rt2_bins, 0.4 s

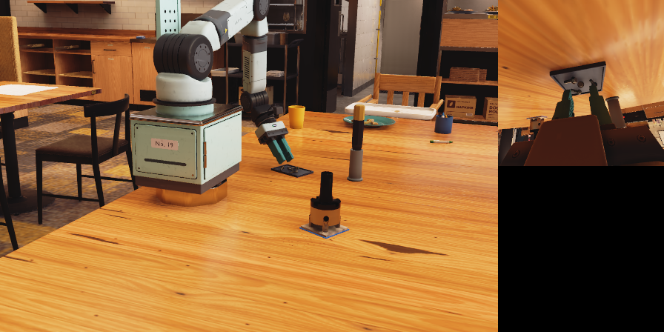R 152 351 40, 59 -27 -76, 42 91 0, 28. Camera 705 -1314 498, -36 89 -27, 93 38 1

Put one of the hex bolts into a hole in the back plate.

0 136 125 121 126 123 126 210
